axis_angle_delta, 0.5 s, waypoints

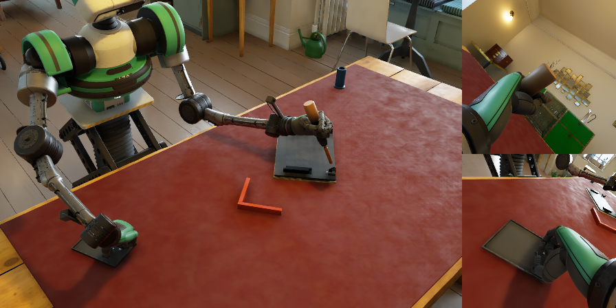R 522 -301 767, -20 -10 -97, -45 89 0, 6, tips 18 32 106, 18 62 107, 6 44 74, -10 41 66, -22 39 59. L 699 321 977, 85 -50 18, -41 -83 -37, 0, tips 15 -49 121, 23 -43 123, 5 -46 123, -9 -33 64, -21 -36 65. Base. Camera 1409 -653 1720, -62 54 -58, 66 75 0

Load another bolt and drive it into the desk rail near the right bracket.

right position: 0.0 0.0 -0.9; rotation: -0.10 -0.27 0.96 0.3; gripper: 0.6; thumb: 0.0 0.0 0.0; index: 0.0 0.0 0.0; middle: 0.0 0.0 0.0; ring: 0.0 0.0 0.0; little: 0.0 0.0 -0.1
left position: 0.0 0.0 0.1; rotation: 0.74 0.67 -0.08 0.3; thumb: -0.6 -1.4 -0.8; index: -0.5 1.1 -0.6; middle: 0.0 1.2 -0.8; ring: 0.0 -0.4 -0.3; little: 0.0 -0.4 -0.7
base: 0.0 -0.1 0.0
